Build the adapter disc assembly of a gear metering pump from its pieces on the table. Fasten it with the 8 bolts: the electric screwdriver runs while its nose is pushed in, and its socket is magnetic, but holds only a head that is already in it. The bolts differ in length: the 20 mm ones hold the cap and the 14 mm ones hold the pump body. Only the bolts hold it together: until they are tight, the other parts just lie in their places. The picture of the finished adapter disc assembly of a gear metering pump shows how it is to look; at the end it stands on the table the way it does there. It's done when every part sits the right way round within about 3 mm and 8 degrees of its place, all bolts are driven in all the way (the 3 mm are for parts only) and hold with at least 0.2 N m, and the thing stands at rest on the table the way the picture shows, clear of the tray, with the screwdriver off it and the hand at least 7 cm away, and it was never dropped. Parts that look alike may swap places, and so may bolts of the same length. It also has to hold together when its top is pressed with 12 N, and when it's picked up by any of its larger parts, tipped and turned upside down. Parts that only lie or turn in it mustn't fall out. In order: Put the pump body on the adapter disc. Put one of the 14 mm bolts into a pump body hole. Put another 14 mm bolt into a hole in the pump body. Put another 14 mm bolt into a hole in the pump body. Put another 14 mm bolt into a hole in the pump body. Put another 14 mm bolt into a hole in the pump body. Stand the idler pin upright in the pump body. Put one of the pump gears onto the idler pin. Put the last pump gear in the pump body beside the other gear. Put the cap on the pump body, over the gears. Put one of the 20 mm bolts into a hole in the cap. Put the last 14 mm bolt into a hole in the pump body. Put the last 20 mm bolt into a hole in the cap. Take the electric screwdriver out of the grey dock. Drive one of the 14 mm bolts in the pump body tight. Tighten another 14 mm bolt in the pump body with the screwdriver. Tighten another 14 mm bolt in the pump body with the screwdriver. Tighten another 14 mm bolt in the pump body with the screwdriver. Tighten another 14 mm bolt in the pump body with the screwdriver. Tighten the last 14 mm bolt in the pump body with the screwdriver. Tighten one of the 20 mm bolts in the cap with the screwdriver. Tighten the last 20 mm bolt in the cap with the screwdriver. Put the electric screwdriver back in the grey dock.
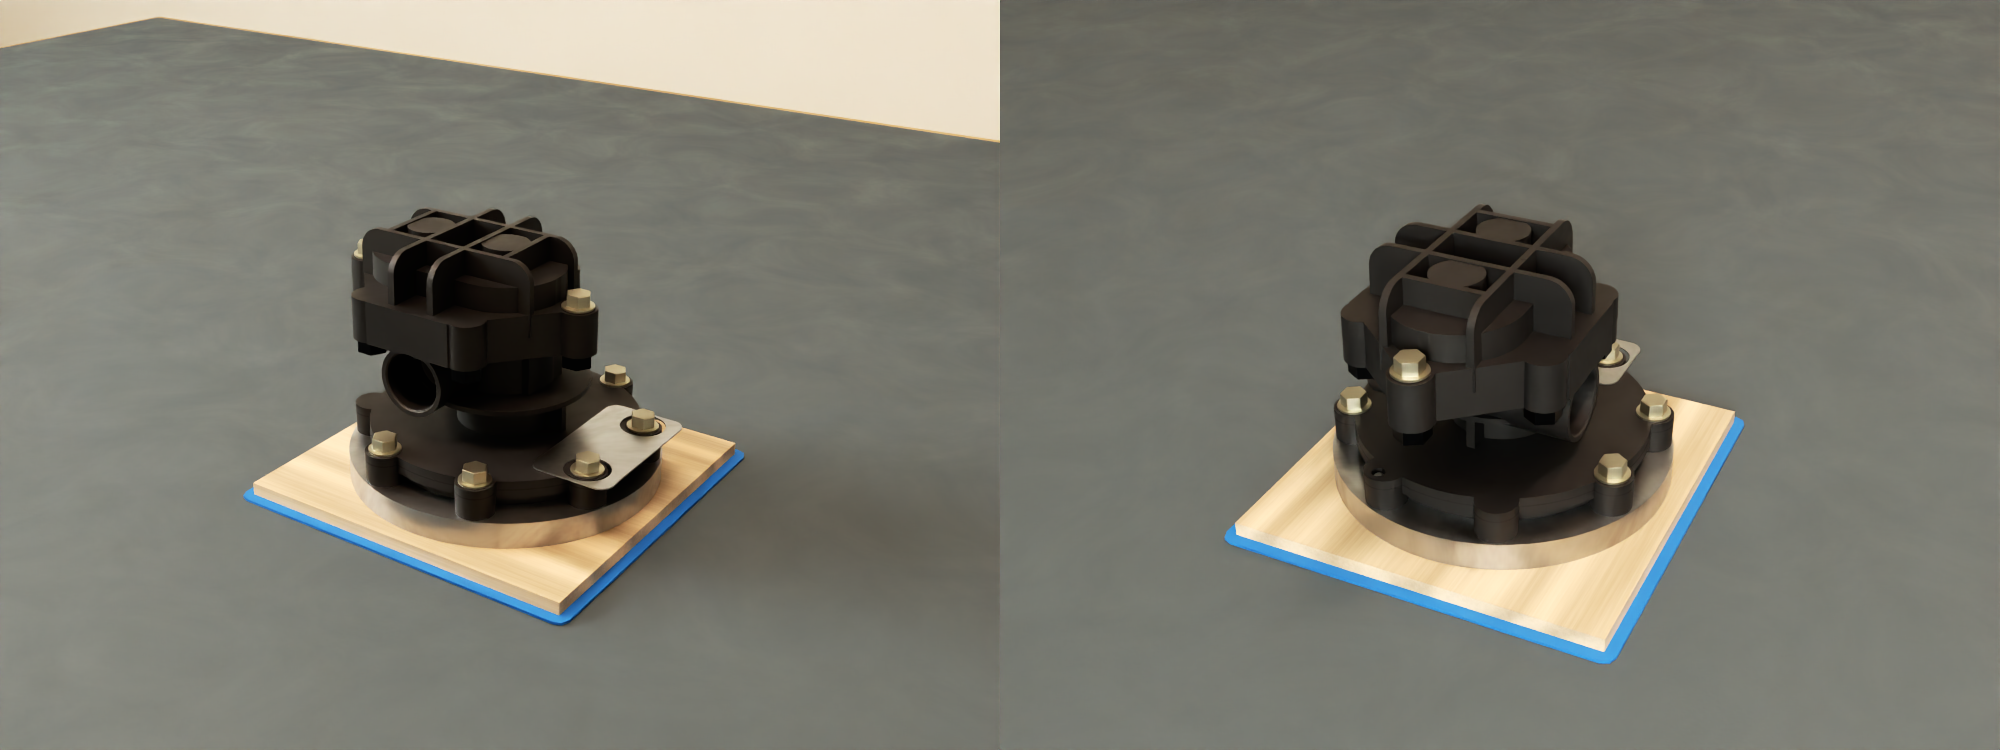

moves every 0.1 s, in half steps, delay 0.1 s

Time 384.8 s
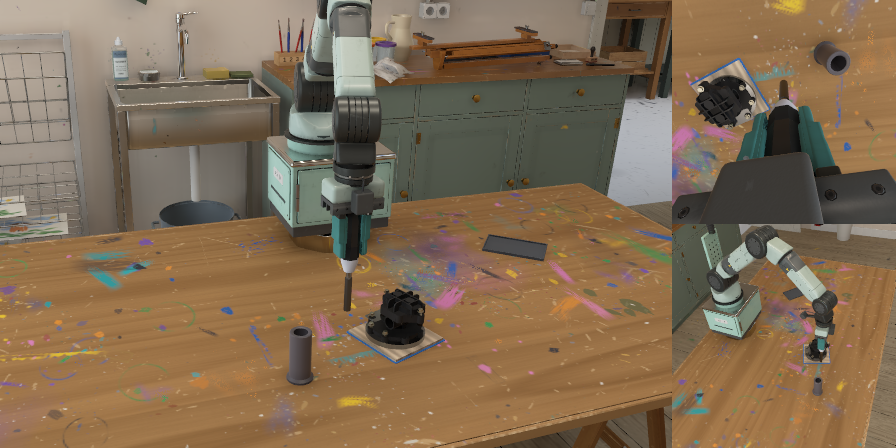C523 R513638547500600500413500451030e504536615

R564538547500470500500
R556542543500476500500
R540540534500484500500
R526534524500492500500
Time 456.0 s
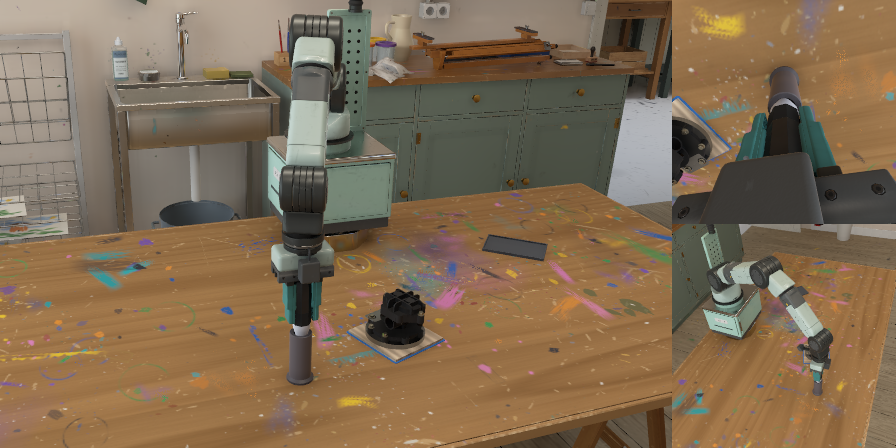C523 R488663532500600500406500466031e490558600

hold
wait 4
R502502500500500500526
hold
hold
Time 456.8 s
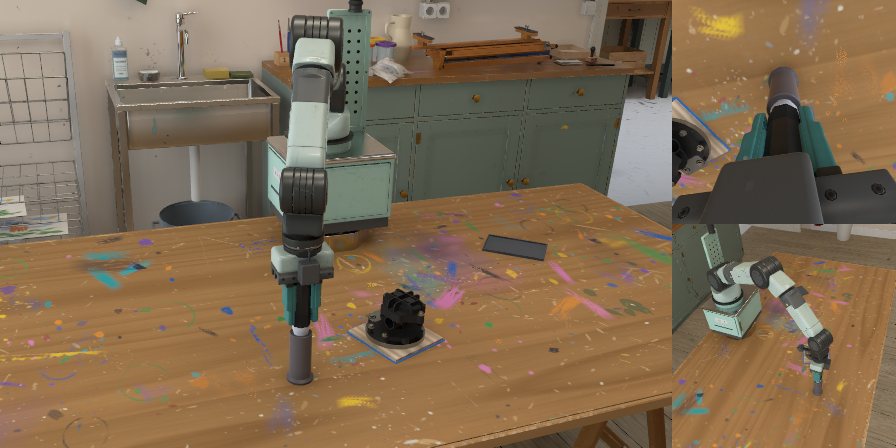C523 R488663532499600500406499466032e491558600

hold
hold
hold
R500498500
R500494500
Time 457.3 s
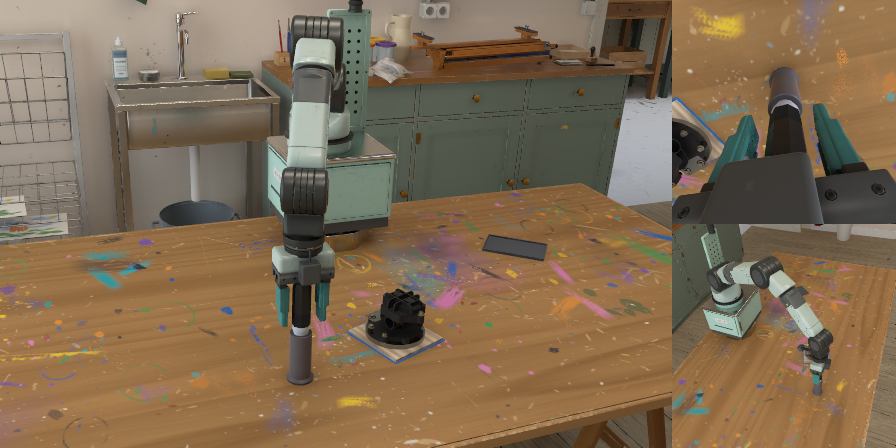C523 R488663532500600500406500466057e490558600

R500484498
R500474500
R500462500
R500448502
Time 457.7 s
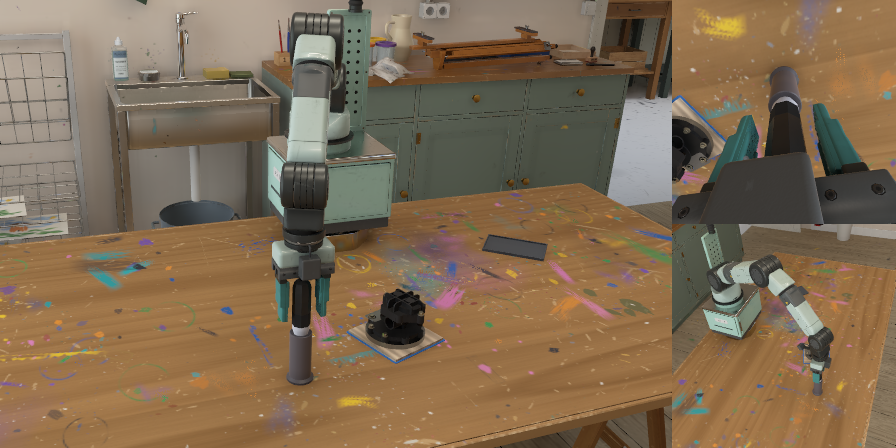C523 R488659532500600499406500466057e490555601

R500440502500500498500
R500438502
R498438500
R500448498
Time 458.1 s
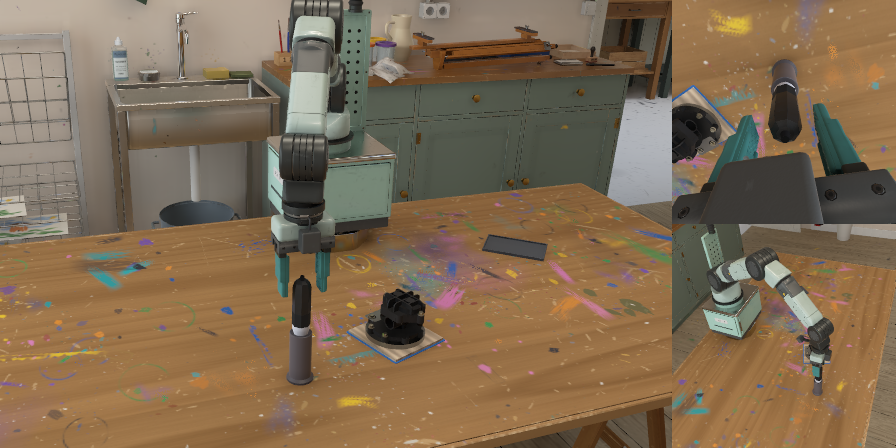C523 R488646532501600499406500466057e490548605

R500458500
R500472500
R500482498
R500492500
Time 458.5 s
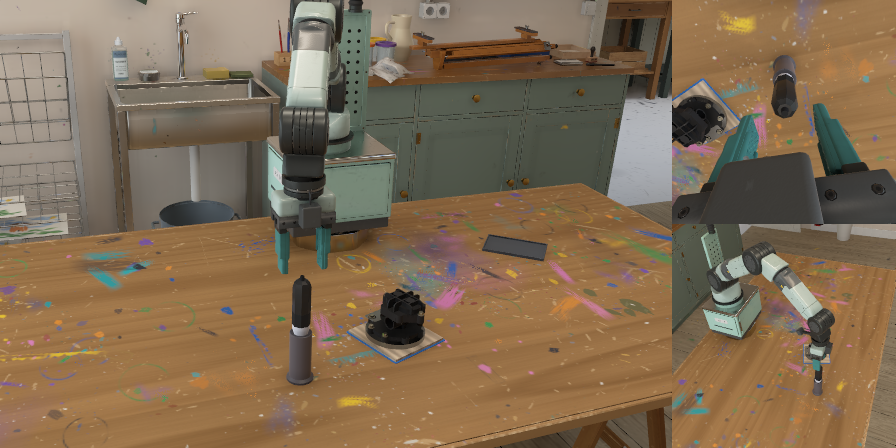C523 R488637532501600499406500466057e490546607

hold
hold
hold
hold
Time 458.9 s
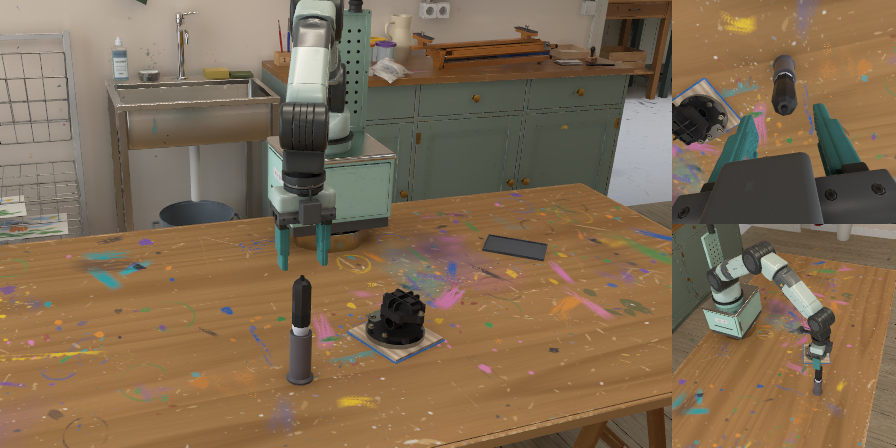C523 R488637532501600499406500466057e490545607

hold
hold
hold
hold
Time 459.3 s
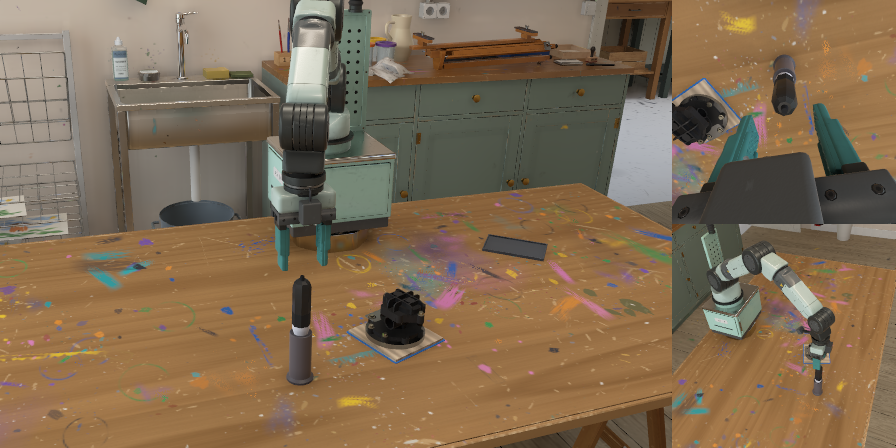C523 R488637532501600500406500466057e490545607

hold
hold
hold
hold
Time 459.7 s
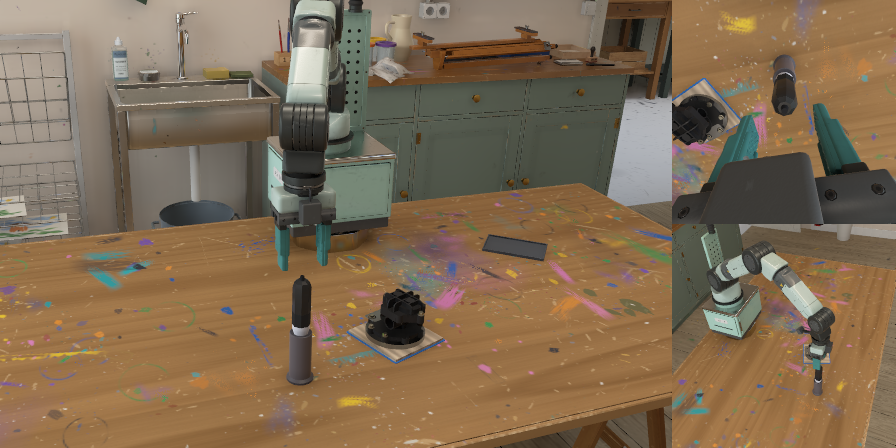C523 R488637532501600500406500466057e490545607

done
